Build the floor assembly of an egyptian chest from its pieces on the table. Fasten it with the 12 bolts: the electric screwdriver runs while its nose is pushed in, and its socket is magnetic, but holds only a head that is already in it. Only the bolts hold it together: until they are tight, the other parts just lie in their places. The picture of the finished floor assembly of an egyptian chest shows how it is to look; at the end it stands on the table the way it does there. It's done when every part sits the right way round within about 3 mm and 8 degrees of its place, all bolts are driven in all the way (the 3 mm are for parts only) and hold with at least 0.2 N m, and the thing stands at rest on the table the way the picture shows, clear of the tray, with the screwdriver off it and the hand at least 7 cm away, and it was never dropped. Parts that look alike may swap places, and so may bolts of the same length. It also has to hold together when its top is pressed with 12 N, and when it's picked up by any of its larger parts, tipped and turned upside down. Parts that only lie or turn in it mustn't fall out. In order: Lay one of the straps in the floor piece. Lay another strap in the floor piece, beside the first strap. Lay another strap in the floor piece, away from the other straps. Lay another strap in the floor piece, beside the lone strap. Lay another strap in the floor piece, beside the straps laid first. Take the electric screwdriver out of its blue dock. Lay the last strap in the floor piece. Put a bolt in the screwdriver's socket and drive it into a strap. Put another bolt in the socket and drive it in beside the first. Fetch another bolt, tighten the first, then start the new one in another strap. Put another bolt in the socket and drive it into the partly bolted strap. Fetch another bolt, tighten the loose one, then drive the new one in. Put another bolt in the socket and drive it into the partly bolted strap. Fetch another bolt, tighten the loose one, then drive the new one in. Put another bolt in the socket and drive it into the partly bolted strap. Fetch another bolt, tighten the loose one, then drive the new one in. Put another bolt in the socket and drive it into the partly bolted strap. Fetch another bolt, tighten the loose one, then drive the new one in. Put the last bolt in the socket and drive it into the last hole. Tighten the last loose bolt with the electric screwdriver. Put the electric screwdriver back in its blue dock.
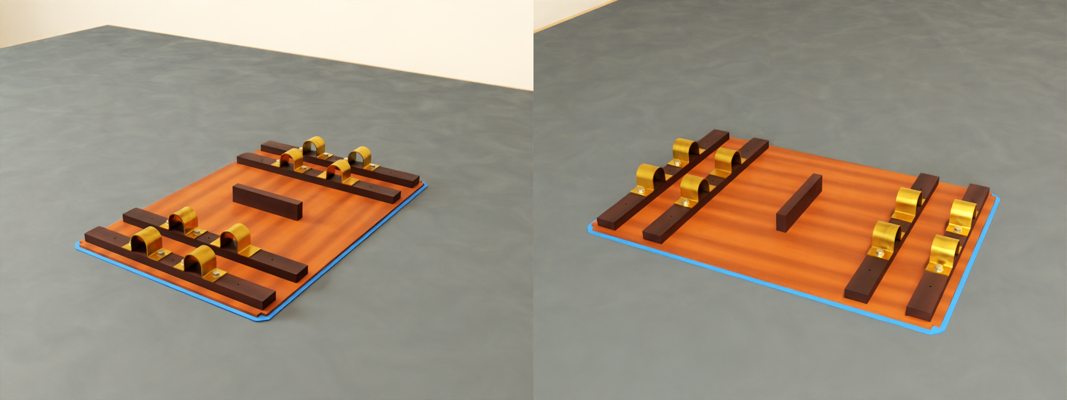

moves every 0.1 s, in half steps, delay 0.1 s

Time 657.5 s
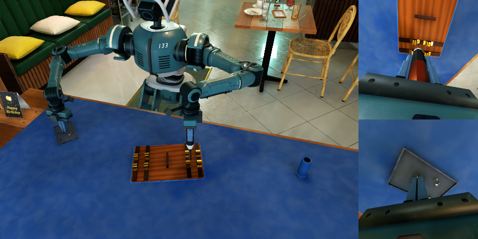C540 R343723499498600492596500473002e334657577 L502686442500600500506500600030e565639483

hold
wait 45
L500496500
R502496500 L500492500
R502490500 L500486500
R507478497499504496500 L496478501
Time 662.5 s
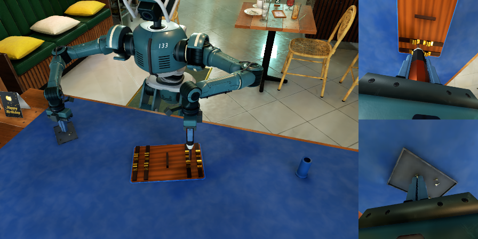C540 R343722499498600492596500474002e334657577 L502685442500600500506500600030e565639483

R516470493498510489500 L489470502500498500500
R534474483499524477500 L472466507500494500500
R557480471497536465500 L452470513500490500500
R577490461499548453500 L433476519500484500500
R593494454503554444500e505516475 L418480524500480500500
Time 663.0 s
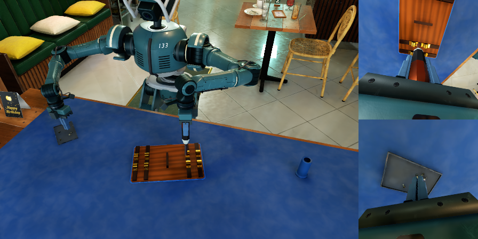C540 R352716494517598489586480453002e335658574 L494678444500600500500500600030e558635479

R598496451509556437500 L409484526500480500500e435480470
R598496451515556436500 L407486526500480500500
R598496453521552435500 L407484526500478502500
R596494450526548432500 L407484526500478502500
R594492452532542433500 L409484526500478500500
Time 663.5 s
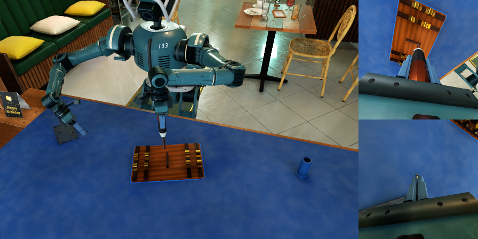C540 R376715482559579482535455418002e337664567 L471674451500600500482500598030e542632472

R594490452536538432500 L407484528500478500500
R591488453540532435500 L409484526498480500500
R591488455540524437500 L411484527498480502500
R583490462533516448500 L409486526500478502500
R572488468526510462500 L409486524500480500500
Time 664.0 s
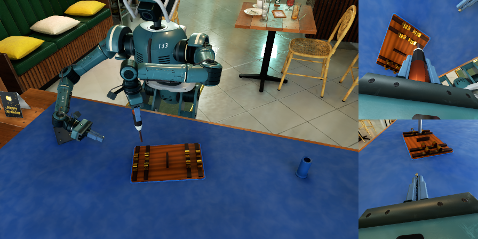C540 R402714470590538478483484403002e346679555 L446670458501600499462501593030e519628469

R558488477515506478500 L416488524500482500500
R548492487506502489500 L424492521500482502500
R532494492e506498489 L444500515500486502500
R517496495 L463506509498492500500
R509496498 L483508505
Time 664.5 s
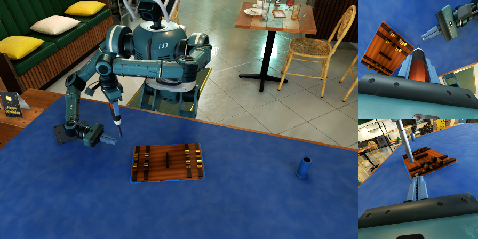C540 R417711464595522478477502403002e353684548 L424668464500600500447500585030e498625473

L496508501
L500504500
hold
hold
hold
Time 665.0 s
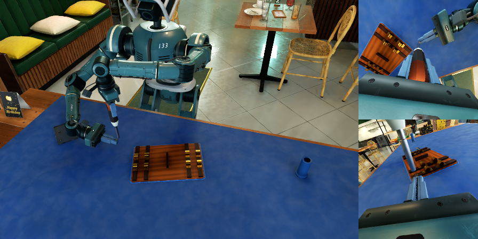C540 R418711464595522478477501403002e353683548 L422670464501600499446501584030e496626473

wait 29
R504498501502504502500
R508494502502506502500
R510494502
R508496502
R505496503
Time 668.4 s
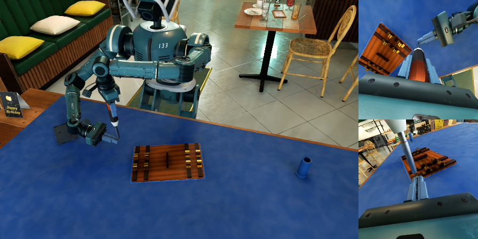C540 R419710464594523475474502403002e352683549 L422670464501600499446501584030e496626473

R504496503
R502496500
R500496500
R500496500
R500496500
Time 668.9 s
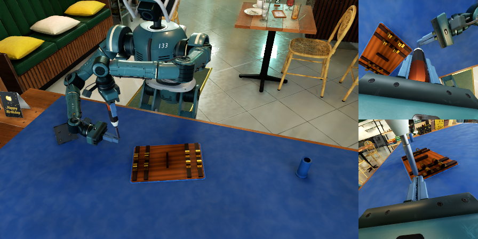C540 R420709464594523475474502403002e352683549 L422670464501600499446501584030e496626473

R500496500 L500498500500506500500
L502498500502512500500
L502498500502516500500
L500498500500516500500
L500498502500510500500
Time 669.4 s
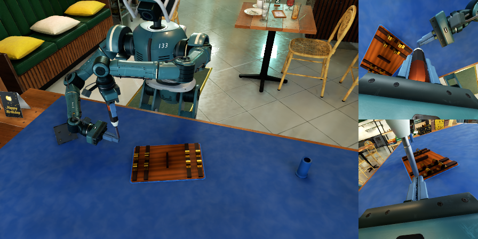C540 R420709464594523475474501403002e352683549 L422670464500600500454500589030e496626473

hold
hold
hold
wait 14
L500498500502502500500
hold
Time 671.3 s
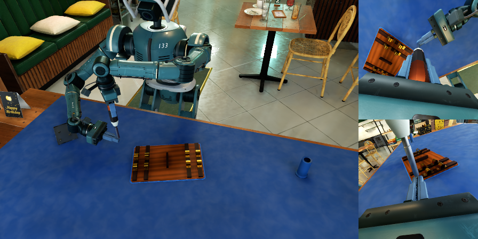C540 R420709464594523475474501403002e352683549 L422670464500600499457501590030e496626473

hold
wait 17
R500500500500500500514
R500500500500500500509
hold
hold
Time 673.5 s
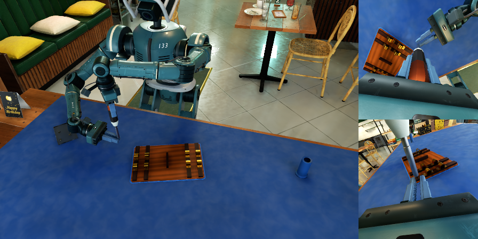C540 R420709464594523475474501403011e352683549 L422670464500600500457500590030e496627473

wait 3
R496502501 L504496499
R489502504 L511494496
R478504508504502503500 L526492491
R465506513507502504500 L542494486
R447508520521504508500 L562498476
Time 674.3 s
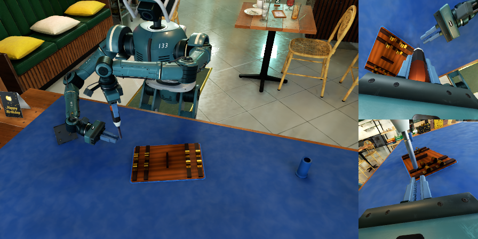C540 R417709466594525475473503404011e351682551 L426670463500600500457500590030e499626472

R431510527536508515500 L577502471
R422510533548512524500 L586506467e582500490
R415512538559518529500 L588506467
R408512540565526532500 L591506466
R406512542562532535500 L591506466500498498500
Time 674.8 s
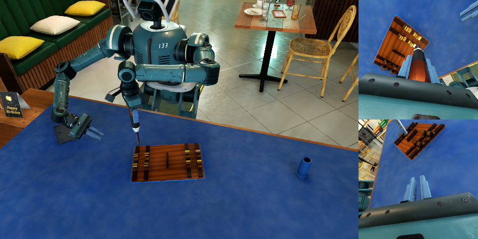C540 R393712475581556481455539420011e340667558 L451672453500600500457500590030e524628470

R404512542560536537500 L591508464
R406512542556540536500 L591508466
R404510542552544537500 L591510466
R404506542549546541500 L589510465
R404506542543550541500 L589508465
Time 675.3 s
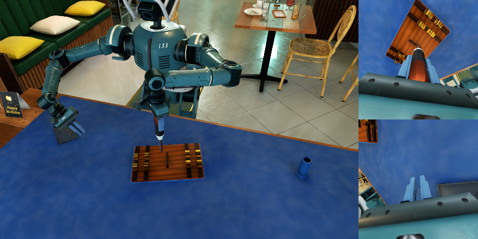C540 R370714486553584491419547464011e336656564 L474674444500600500456500590030e541631472

R402506539538552543500e493468513 L591508466
R402506539534554544500 L584510468
R406504538528554544500 L575512471e545506521
R424508533519544537500 L556516477
R442514523512534529500 L538520485
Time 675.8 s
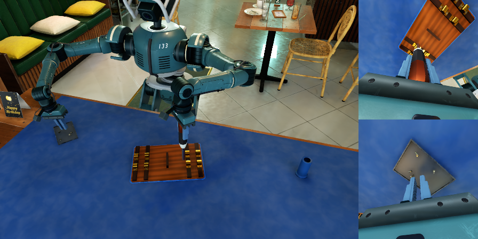C540 R344715496514599504403513521011e334648568 L496678436500600500456500590030e556635478

R465522513508520520500 L518526491
R485522505502508509500 L505526497
R495518503502504502500 L502518500
R500512502 L500510502
hold
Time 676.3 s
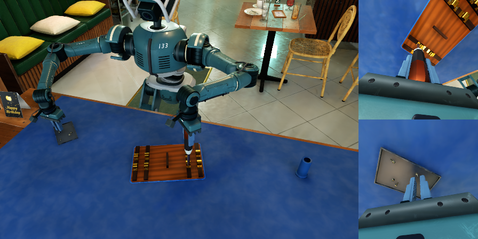C540 R338720499503600508406500535011e334649568 L500685434500600500456500590030e559637479

R500502500 L500500500
hold
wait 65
L500502500
L500504500
hold
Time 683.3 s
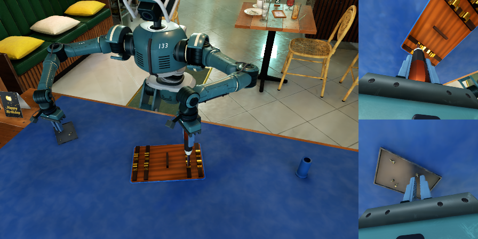C540 R338720499503600508406500535011e334649568 L500685434500600500456500590030e559638479

L500500500
L500502502
L500502502
L500502500
hold
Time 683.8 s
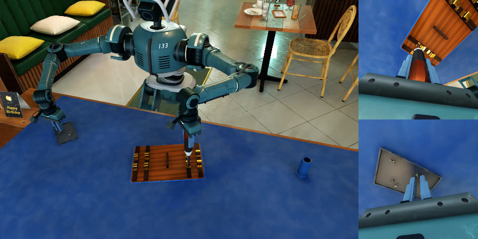C540 R338720499503600508406500535011e334649568 L500686434500600500456500590030e560638479

L500502500
hold
L500502500
hold
L500498500
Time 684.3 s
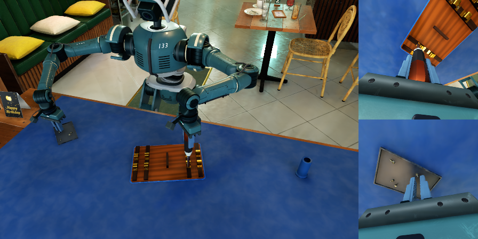C540 R338720499503600508406500535011e334649568 L500687434500600500456500590030e560638479

hold
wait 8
R502504502
R502506502
R502508502
R500508502
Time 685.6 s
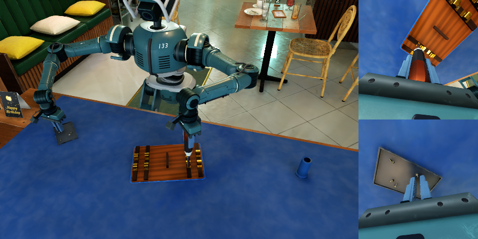C540 R338721499503600508406500535011e334649568 L500687434500600500456500590030e560638479

R500506500
R500504500
R500504500
hold
hold
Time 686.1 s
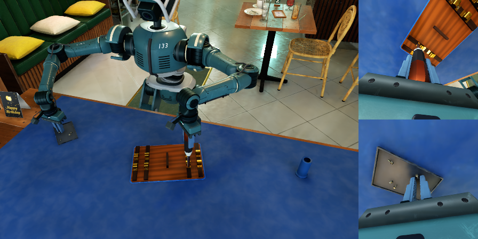C540 R338723499503600508406500535011e334650568 L500687434500600500456500590030e560638479

R500502500500500500489
hold
hold
hold
hold
hold
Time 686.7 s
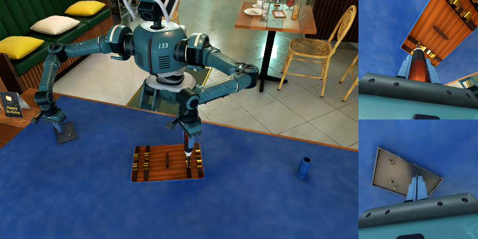C540 R338723499503600508406500535001e334650567 L500687434500600500456500590030e560638479

hold
hold
hold
hold
hold
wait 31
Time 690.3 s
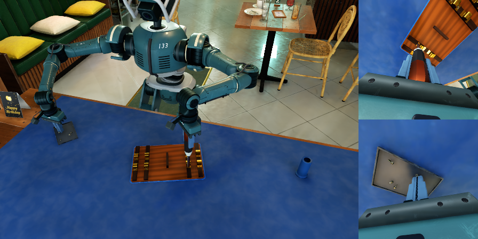C540 R338723499503600508406500535002e334650568 L500687434500600500456500590030e560638479

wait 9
R500498502 L500500500
R500494502 L498502500
R502484498498498498500 L498506500
R511474494497494495500 L500508500
R527472487492486488500 L500510500
R550476477486474479500
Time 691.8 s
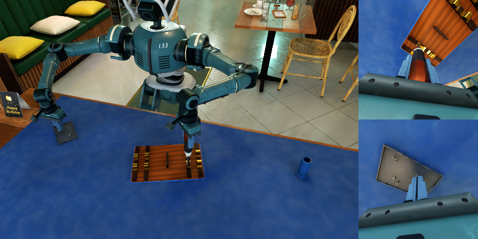C540 R340719499505600506405503531002e334649568 L500687434501600500456500590030e559638479

R572484468476462469500 L500508500
R592492460467452461500 L500508500
R601496453459448459500
R606496452451448461500
R608494453444450464500 L500508500
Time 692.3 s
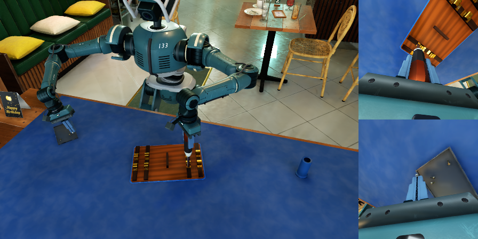C540 R362715489538592487408536485002e334651569 L500688434501600500456500590030e559639479

R606492452440452465500e505530495
R606492452437456469500
R606490452432462472500 L500508500
R605490454430466473500
R603490456429472477500 L500508500
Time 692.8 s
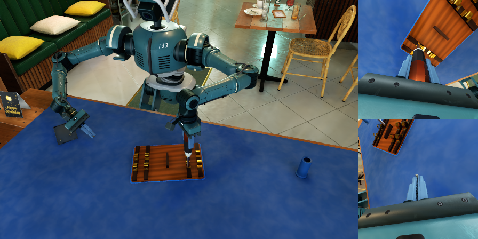C540 R391714477572560464438532429002e336661567 L500688434501600500456501590030e559639479

R594490458435480480500
R583490462448488485500 L500508500
R568492467463492490500 L500510500
R553492472481496494500
R539492479493500496500
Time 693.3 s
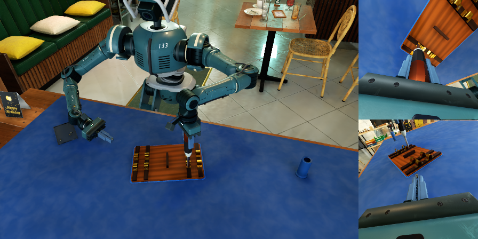C540 R414711466585528454452501412002e346681560 L500688434501600500456501590030e559639479

R523494486498500500500
R513498495
R505500497
L500508500
hold
